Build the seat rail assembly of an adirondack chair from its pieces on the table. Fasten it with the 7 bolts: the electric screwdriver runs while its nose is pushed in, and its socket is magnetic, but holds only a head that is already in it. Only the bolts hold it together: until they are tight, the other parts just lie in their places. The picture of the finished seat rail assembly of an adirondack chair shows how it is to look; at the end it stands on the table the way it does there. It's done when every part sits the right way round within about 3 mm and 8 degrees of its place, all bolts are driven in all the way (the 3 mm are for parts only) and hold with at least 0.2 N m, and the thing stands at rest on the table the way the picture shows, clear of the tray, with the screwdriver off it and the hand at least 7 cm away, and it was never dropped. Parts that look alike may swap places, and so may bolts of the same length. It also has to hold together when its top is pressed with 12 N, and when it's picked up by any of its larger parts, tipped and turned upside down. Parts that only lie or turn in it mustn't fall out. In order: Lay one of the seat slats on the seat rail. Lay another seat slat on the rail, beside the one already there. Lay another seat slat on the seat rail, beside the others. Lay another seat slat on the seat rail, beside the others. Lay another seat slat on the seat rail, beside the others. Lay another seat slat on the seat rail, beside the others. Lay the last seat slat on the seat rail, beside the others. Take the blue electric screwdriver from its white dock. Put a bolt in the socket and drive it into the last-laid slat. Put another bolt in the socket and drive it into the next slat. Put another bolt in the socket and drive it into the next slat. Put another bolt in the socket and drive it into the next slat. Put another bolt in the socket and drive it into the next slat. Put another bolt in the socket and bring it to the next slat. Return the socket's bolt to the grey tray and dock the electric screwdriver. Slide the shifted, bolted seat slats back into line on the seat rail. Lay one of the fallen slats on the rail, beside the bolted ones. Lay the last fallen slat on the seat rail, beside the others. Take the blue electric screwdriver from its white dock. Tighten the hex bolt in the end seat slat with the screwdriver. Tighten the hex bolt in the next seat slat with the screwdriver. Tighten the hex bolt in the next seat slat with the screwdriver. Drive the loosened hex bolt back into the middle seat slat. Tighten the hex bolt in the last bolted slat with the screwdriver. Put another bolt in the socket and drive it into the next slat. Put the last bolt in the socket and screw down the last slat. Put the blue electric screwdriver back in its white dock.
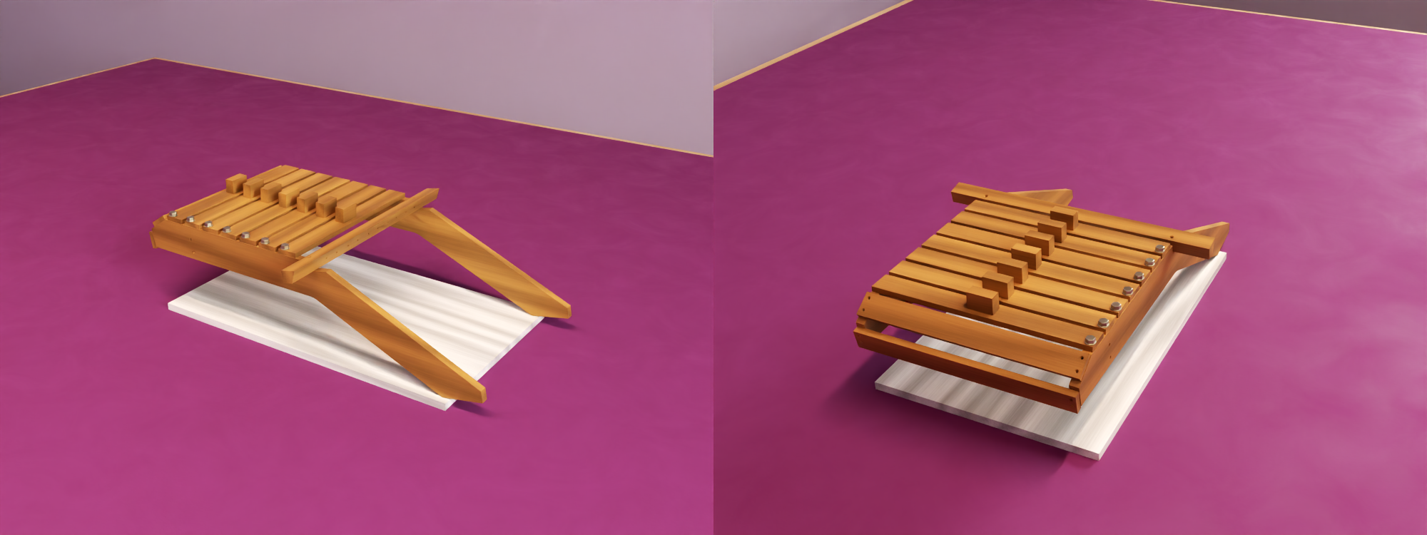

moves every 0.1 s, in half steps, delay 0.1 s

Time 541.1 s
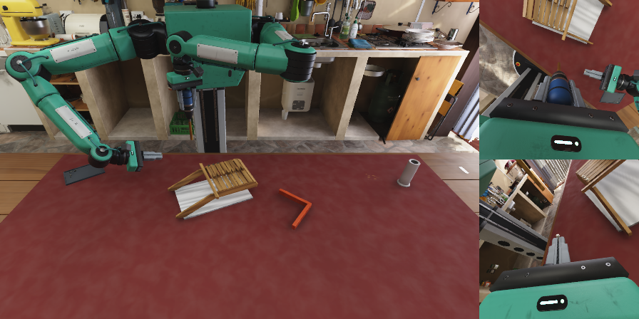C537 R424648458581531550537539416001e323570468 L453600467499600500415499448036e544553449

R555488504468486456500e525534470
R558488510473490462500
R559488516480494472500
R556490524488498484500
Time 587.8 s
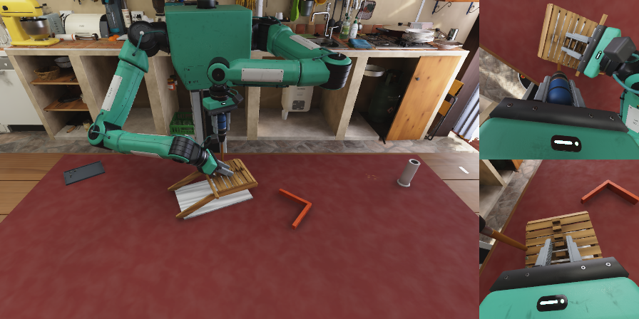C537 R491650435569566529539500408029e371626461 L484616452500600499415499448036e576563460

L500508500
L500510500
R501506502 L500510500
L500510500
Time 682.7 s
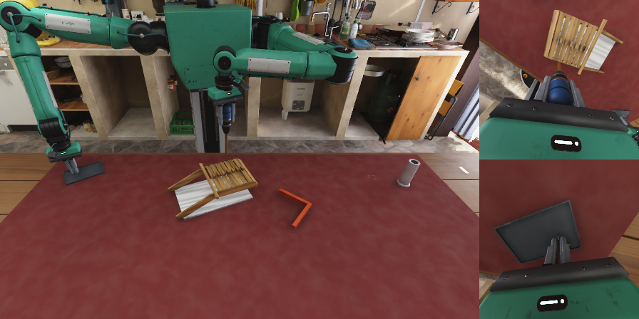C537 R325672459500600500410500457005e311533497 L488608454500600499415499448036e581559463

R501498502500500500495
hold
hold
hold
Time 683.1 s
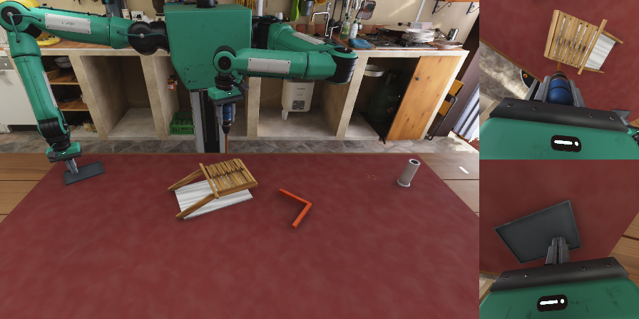C537 R325672459500600501410501457001e311533497 L488608454500600499415499448036e581559463

hold
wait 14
R502494504 L494494505
R502488504 L485492510
R508478503500498500500 L469488515
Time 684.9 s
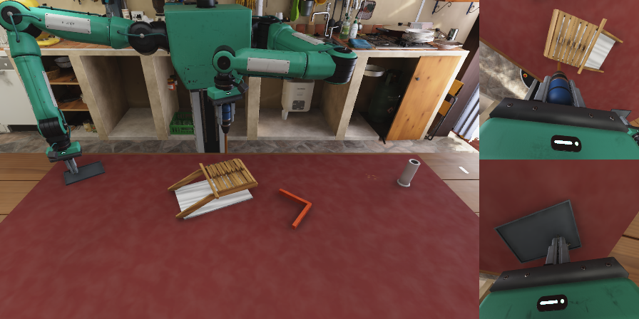C537 R325671459500600501410500457001e311532498 L487608454500600499415499448036e579559462

R520472499502492495500 L454486520
R540468501506484488500 L436482524
R559466503508476480500 L422480531
R581470503511466472500 L415476536
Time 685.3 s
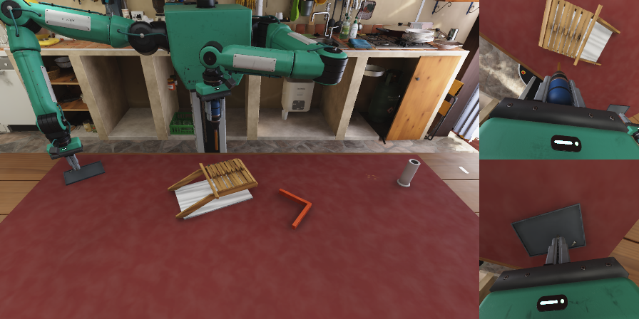C537 R333665459508600505415509448001e312529499 L474605459500600500415500448036e566557455

R603474501512458465500 L414474539
R613478499512456461500 L423478535
R615478500509454458500 L434484529
R617478499505454455500 L454488520
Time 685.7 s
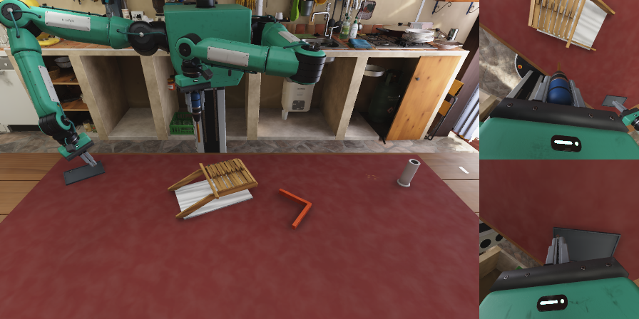C537 R355660458531593519442534426001e311535498 L457601466500600500415500448036e548555450

R614478503502458454500 L477490511
R613480503500460453500 L492492506
R608482503499460452500 L496494506
R606482502496462451500 L495498504
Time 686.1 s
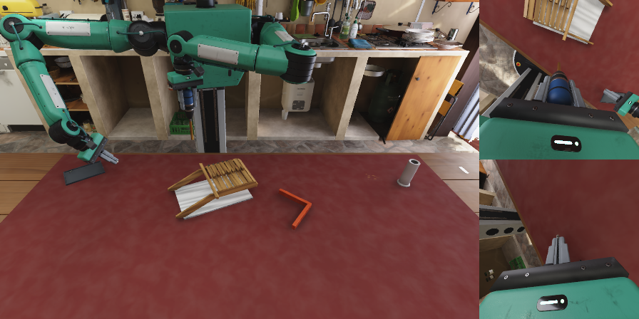C537 R379656458552579532481548414001e311546493 L453600467499600500415499448036e544554449

R610480502493466448500
R610478502490470447500 L499498503
R608474503489470445500
R607476502486474444500 L502496504
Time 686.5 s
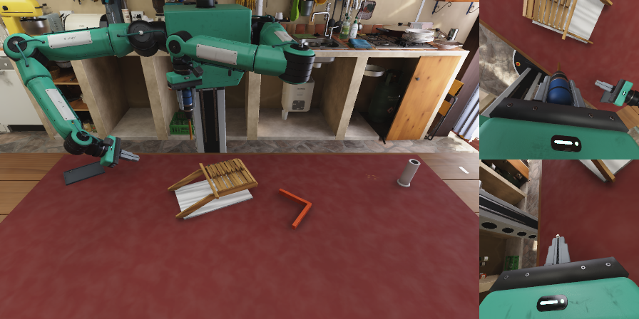C537 R402652458570557543520542411001e313560485 L452600467499600500415499448036e543554449

R609480501485476445500
R610482502484480443500e532580456
R607480502485484445500
R599480503485488451500
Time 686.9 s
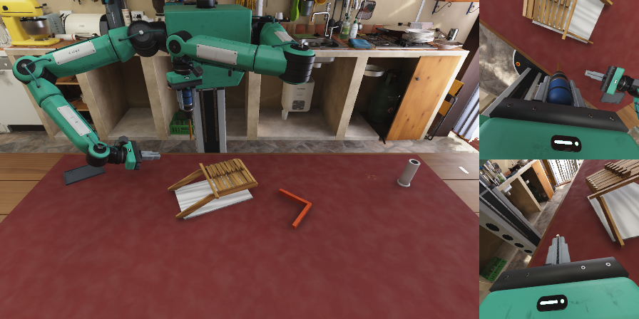C537 R425648458581531550546518413001e320577476 L452600467499600500415499448036e543555449

R590482512488492461500
R576486519491496473500
R563488525494500483500
R553492528497500493500
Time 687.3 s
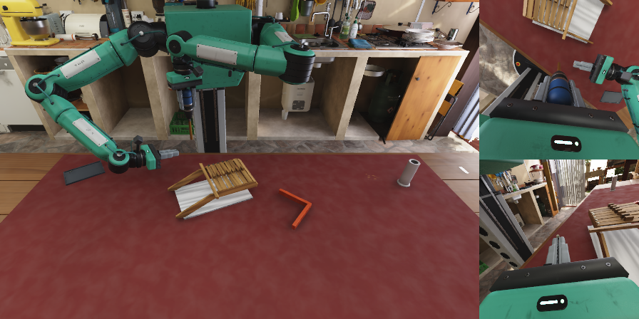C537 R441645461584516552552501415001e326589473 L452600467499600500415499448036e543554449

R543496526
R531498518
R516498510
R507496505
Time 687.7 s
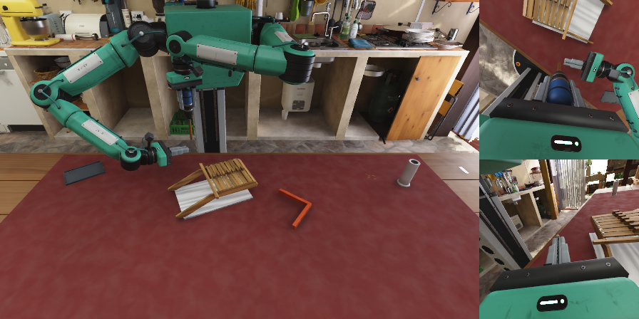C537 R448645465584516552552500415001e328592472 L452600467499600500415499448036e543554449

R505496506
R506496504
hold
R504498503
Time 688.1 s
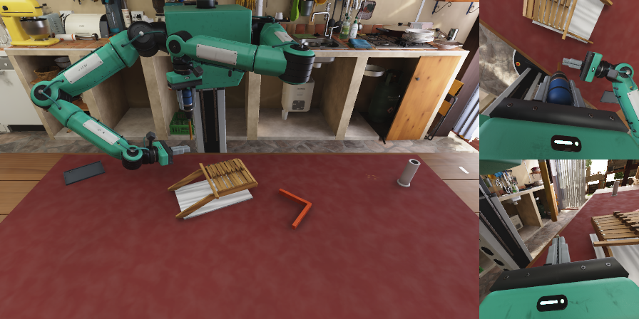C537 R449644465584516552552500415001e328592472 L452600467499600500415499448036e543554449

hold
hold
R501498502
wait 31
L497502499
L491508495
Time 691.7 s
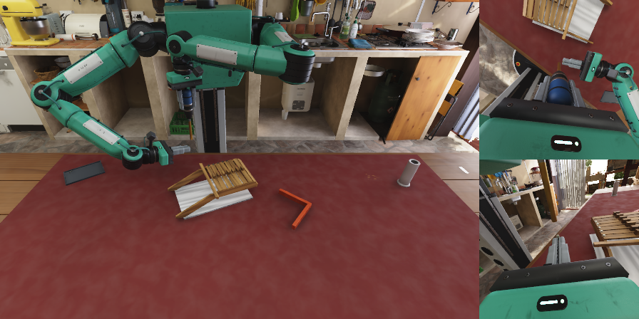C537 R449644465584516552552500415001e328592472 L452600467499600500415499448036e543555449

L485512492
L484514490
L488514493
L493512499
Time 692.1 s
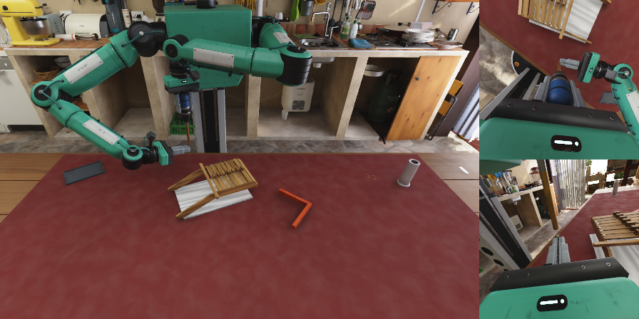C537 R449644465584516552552500415001e328592472 L449603465500600500415500448036e540556449

L499510503
L502508504
L502506504
L502506504
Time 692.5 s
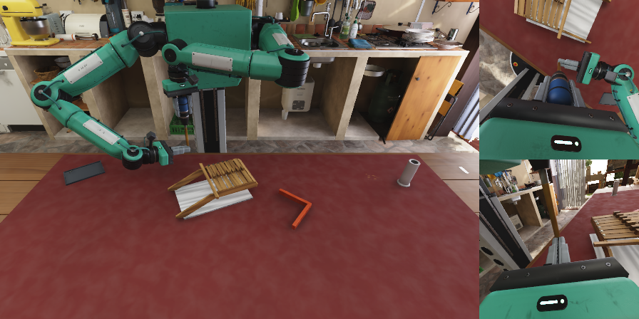C537 R449645465584516552552500415001e328592472 L448606465499600500415499448036e540558449

R501494502 L502506504
L502508504
L504508503
L504508503
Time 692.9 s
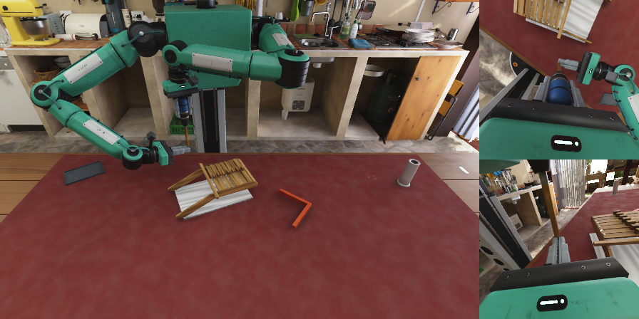C537 R449645465584517551552500415001e328592472 L448607465499600500415499448036e540558449

hold
hold
hold
L502498504
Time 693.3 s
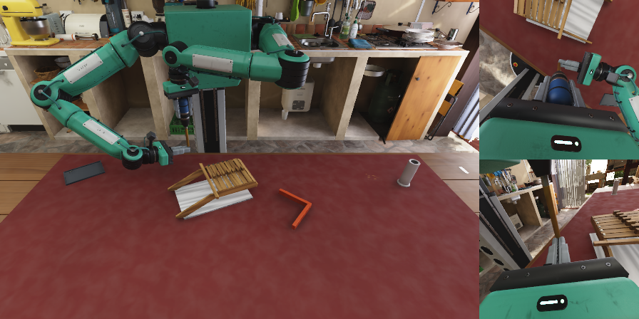C537 R449645465584516551552500415001e328592472 L449607465500600500415500448036e540558449

L501496502
hold
hold
hold
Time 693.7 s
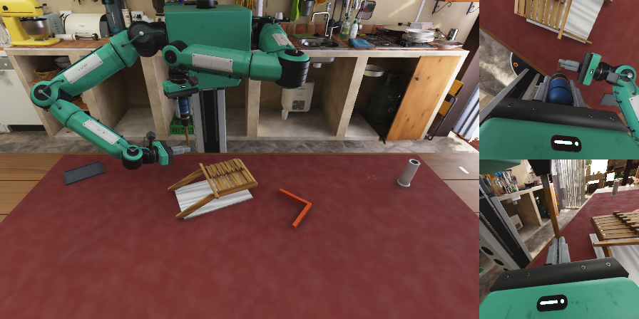C537 R449644465584516552552500415001e328592472 L449607465500600500415500448036e540558449

hold
L502500504
hold
hold
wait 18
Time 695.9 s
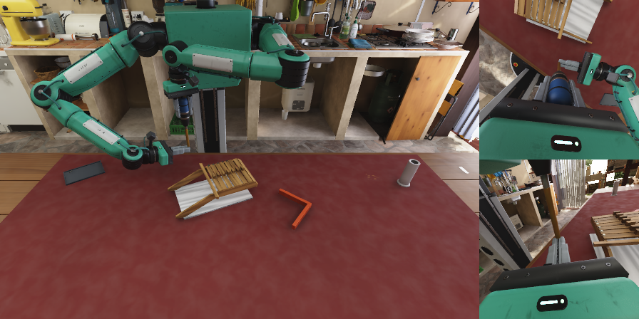C537 R449644465584516552552500415001e328592472 L449607465500600500415500448036e540558449

hold
hold
hold
hold
hold
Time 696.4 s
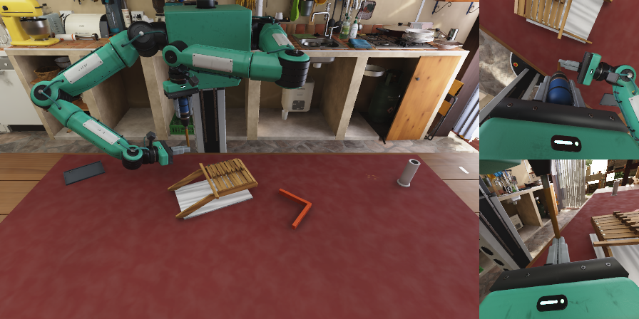C537 R449644465584516552552500415001e328592472 L449607465500600500415500448036e540558449

hold
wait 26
R504498503500500500515
R504498503500500500510
R501498502
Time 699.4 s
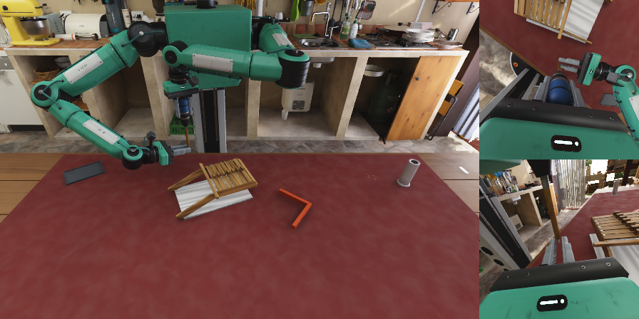C537 R449644465584516552552500415013e328592472 L449607465499600500415499448036e540558449

hold
hold
L502494504
L502492504
R501498502
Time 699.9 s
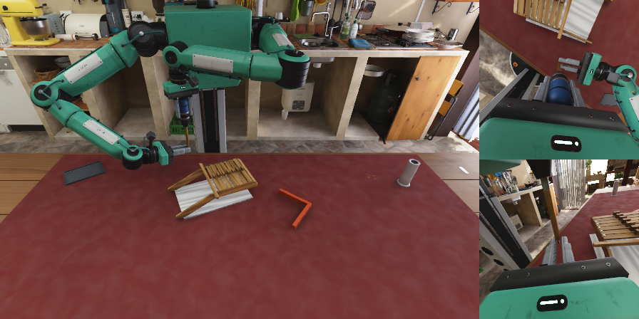C537 R449644465584516552552500415011e328592472 L449607465499600500415499448036e540558449

R498498501 L501494502
R495498498 L502492504
R491498495 L504488503
R489498496 L504486505
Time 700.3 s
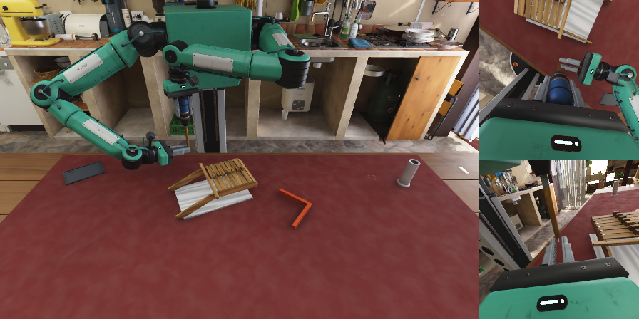C537 R448644465584516552552500415011e328591472 L449606465499600500415499448036e540557449

R491496495 L506484504
R497494493498500501500 L509480505
R506492488497502504500 L515480504
R525492483495502509500 L527484500
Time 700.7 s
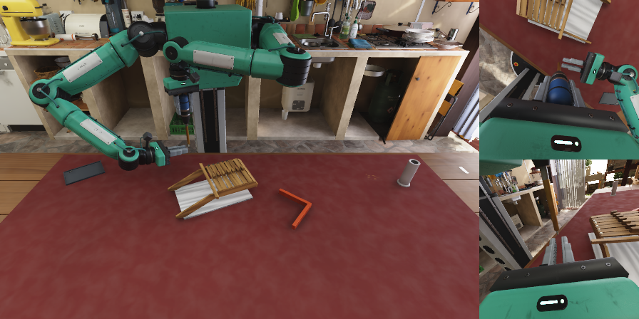C537 R446644463584517551552500415011e327590472 L450603465499600500415499448036e542556449

R546492480494502514518 L540488496
R570492475492504520500e536506451 L560492491
R588492471489506523500 L575494490
R593494468485506525500 L585498488
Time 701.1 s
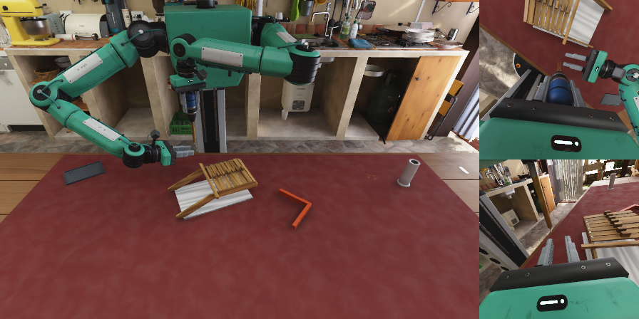C537 R457642457583528548550502413029e334592462 L460601464499600499415499448036e554555451

R589496468485506525500 L587502487
R590494466485508525500 L589500486
R594492466487508524500 L588500489
R596492465487508524500 L577504489
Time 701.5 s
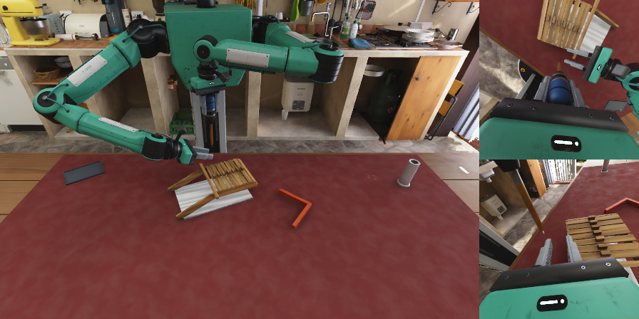C537 R477642450578547541546501411029e349591446 L478602460499600499415499448036e573556458

R594494464487508524500e599466415 L563510492
R581500465488508521500 L544518494
R563508470489506519500 L529522495
R541520480493504512500 L513524498
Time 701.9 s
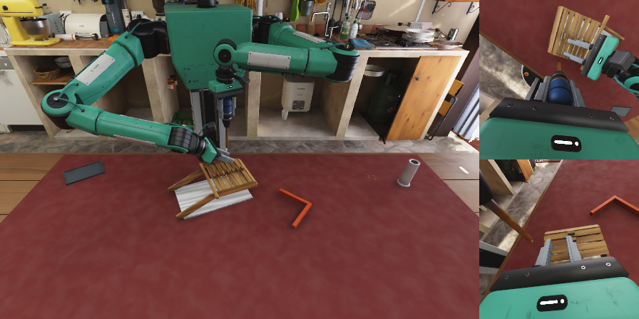C537 R495642442571563532541501409029e368585431 L490606458499600499415499448036e583558464

R526526490495504507500 L502520499
R512530497 L498514501
R503530501 L501506502
R499524503 L501502502
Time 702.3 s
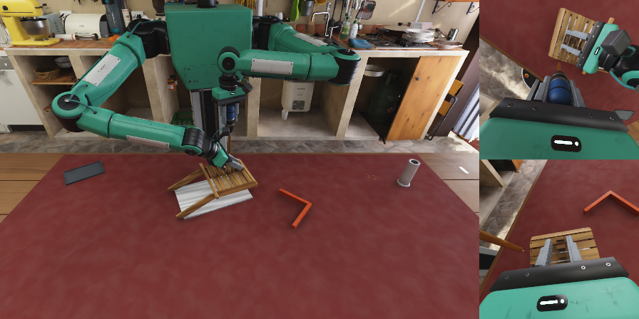C537 R500648440568567529539500408029e373587430 L491610457499600500415499448036e584561465

R501516502500500500500 L501500502
R501508502
L501498502
L501498502
